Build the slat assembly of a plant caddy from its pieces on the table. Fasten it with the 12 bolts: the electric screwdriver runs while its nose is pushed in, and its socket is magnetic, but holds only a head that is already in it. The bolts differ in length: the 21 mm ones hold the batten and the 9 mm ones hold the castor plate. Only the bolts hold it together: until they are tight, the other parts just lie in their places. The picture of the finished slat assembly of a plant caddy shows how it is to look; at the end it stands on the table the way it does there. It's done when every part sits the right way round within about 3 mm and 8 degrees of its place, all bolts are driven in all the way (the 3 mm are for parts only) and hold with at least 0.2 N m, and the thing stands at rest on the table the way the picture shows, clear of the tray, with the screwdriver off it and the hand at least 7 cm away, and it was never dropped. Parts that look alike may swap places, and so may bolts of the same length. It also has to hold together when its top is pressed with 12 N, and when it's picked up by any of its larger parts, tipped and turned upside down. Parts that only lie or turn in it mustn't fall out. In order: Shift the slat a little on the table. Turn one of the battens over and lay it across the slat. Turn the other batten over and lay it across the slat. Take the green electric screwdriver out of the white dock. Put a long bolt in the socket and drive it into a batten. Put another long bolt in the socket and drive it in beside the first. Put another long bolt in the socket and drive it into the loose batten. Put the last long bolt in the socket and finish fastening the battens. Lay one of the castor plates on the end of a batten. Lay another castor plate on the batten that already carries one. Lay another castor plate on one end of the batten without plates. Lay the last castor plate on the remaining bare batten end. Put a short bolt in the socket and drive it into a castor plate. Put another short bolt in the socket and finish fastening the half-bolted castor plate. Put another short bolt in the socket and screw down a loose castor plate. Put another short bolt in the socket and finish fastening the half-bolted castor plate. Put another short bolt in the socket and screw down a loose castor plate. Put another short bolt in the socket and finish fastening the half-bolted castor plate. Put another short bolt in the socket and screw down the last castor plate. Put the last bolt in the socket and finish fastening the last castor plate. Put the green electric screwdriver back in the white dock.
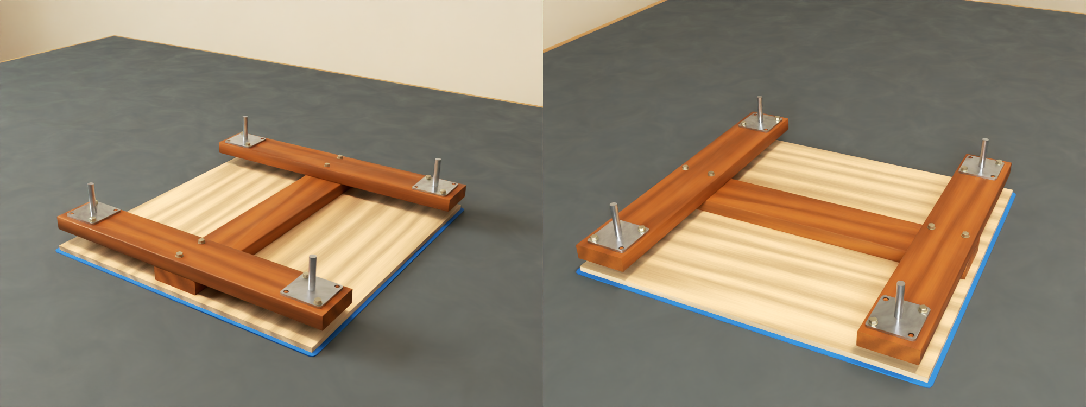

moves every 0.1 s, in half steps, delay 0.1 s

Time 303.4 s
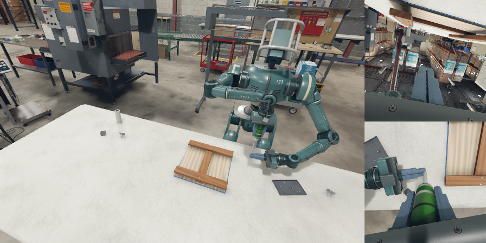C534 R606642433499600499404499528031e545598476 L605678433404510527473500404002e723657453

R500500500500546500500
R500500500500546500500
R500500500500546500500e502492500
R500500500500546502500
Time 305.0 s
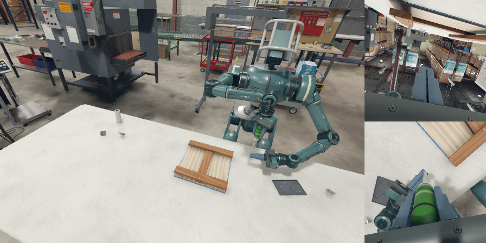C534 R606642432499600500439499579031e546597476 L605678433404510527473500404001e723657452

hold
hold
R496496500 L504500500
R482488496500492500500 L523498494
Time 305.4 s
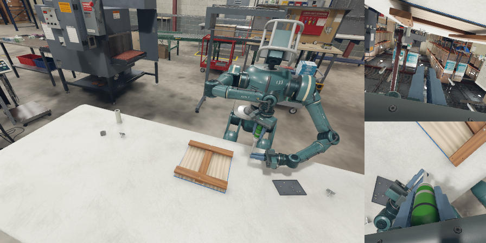C534 R606642432498600500438499579031e546597477 L605677433404510527473500404007e723657452

R463484491500484500500 L541498485500500496540
R435492482500472500500 L558502477506500482540
R412502476500460500500 L567508472513502469540
R400506473500456500500e457504532 L569516466516504455536
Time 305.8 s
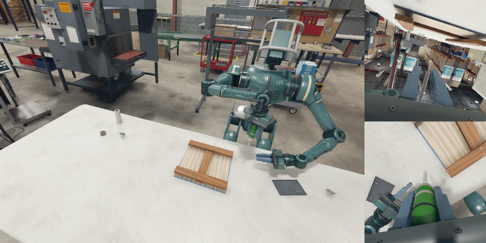C534 R593641429499600500423499564031e539598481 L618678428406521528473508404029e732650451

R398506471500456502500 L568518462519504447500
R398506471500456502500 L570520460519500443500
R398508473500456500500 L571522462519498441500
R400504473498456500500 L573518462517498443500
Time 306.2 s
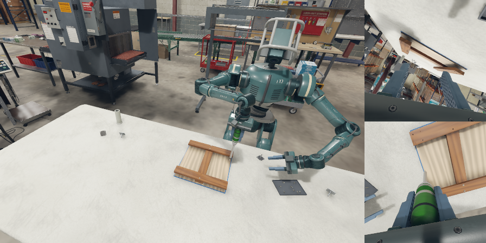C534 R570642423499600500406499535031e532599487 L633682419422553534481532407056e735634443

R400506471498454502500 L575518464517498443500
R400508471500454502500 L573518462515496441500
R400510473500456500500 L572518460513494441500
R406514476500458500500 L572518460511492441500
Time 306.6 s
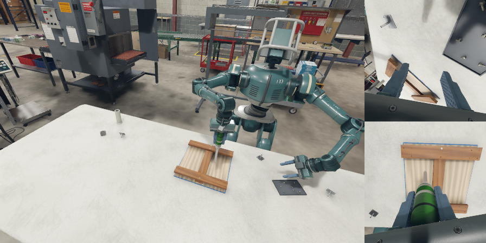C534 R547645417499600499400499501031e530600490 L650687411451578539502547412056e731626437

R421522479500462502500 L573516462509492441500
R455538486498476502500 L574514460509492441500
R484550495 L574512460507492442500e452476472
R498544500e498514502 L574510460505492442500
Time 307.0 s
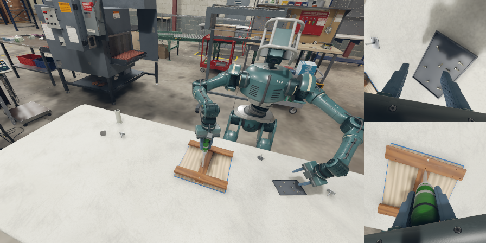C534 R535653414499600498401499483031e530604489 L666690402486589543530545416056e722620432

R502530500 L576508460503490440500e446488477
R502520498e502506498 L573510462501490440500
R502518500 L573512462499492440500e435508482
R500506498500500500500e500498498 L574506460497494442500
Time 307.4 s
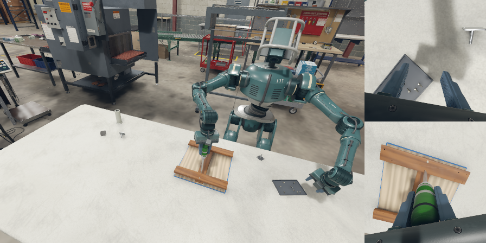C534 R536658413499600498401499483031e530607489 L683691392524586544553526420056e709618427

R500504502 L571508462497494444500e420526493
L557502467496496451500
L544504478495496461500
L525506488498498478500
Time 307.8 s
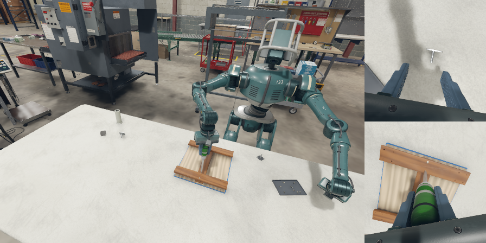C534 R535659414499600498401499483031e530606489 L697692385552573544563502423056e691625427

hold
hold
hold
hold
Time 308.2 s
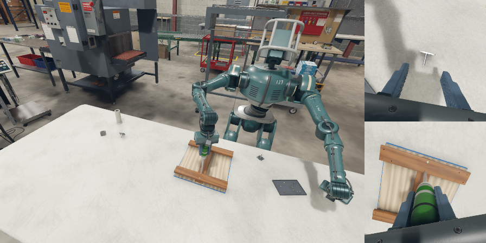C534 R535659414499600498401499483031e530606489 L698692385554572544563500423056e688626428

hold
hold
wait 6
R502500500
R502506502
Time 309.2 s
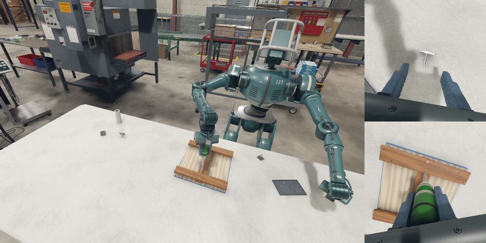C534 R536659414499600498401499483031e530606489 L698693385554572544563500422056e688626428

R502508502
R500508502
hold
R500502500
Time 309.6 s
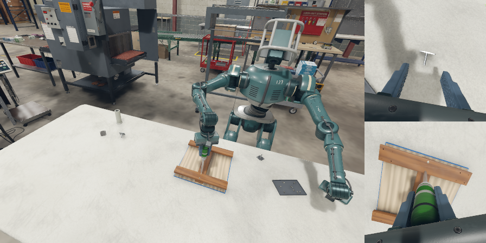C534 R536661414499600498401499483031e530607489 L698693385554572544563500422056e688626428

hold
R500498500
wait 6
R500500500
R500506500
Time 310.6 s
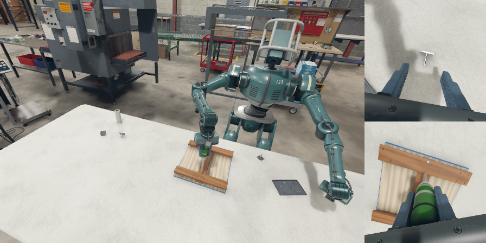C534 R536661414499600498401499483031e530607489 L698693385554572544563500422056e688626428

R502514500
R502516500
R500512500
R500506500
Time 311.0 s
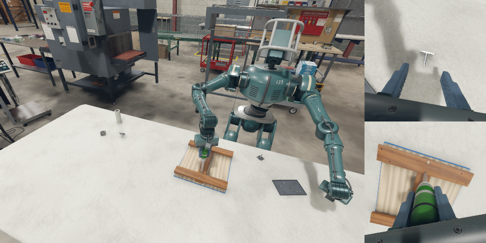C534 R536664414499600498401499483031e530608489 L698693385554572544563500422056e688626428

hold
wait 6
R500508500
R500510500
R500512500
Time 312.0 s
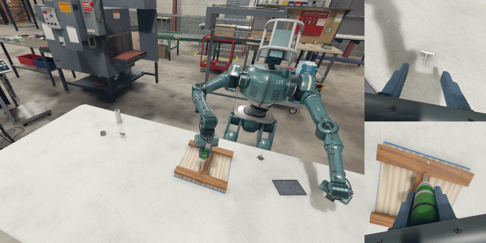C534 R536665414499600498401499483031e530608489 L698693385554572544563500422056e688626428

R500512500
R500512500
hold
hold
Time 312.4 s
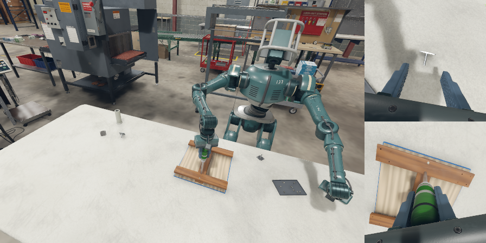C534 R536665414499600498401499483031e530609489 L698693385554572544563500422056e688626428

hold
hold
hold
R500510500
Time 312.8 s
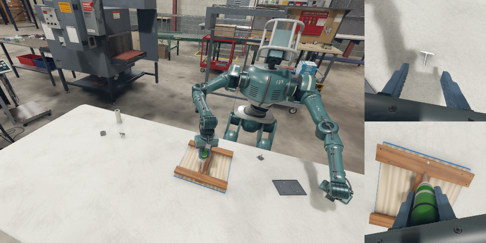C534 R536665414499600498401499483031e530609489 L698693385554572544563500422056e688626428

hold
R500510500
hold
R500510500
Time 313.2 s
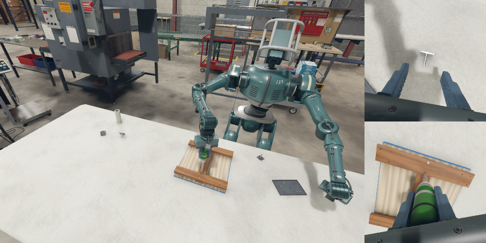C534 R536665414499600498401499483031e530609489 L698693385554572544563500422056e688626428

hold
R500510500
R500512500
hold
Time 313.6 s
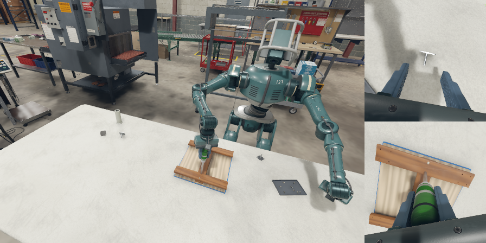C534 R536665414499600498401499483031e530609489 L698693385554572544563500422056e688626428

hold
hold
hold
hold
